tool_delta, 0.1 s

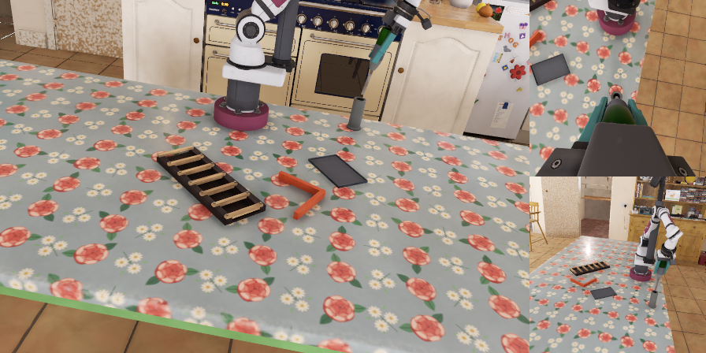R 381 406 1439, -37 93 0, 0 0 100, 37. Camera 644, 6 51 86, 99 -12 0

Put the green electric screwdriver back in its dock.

R500500505500499500463
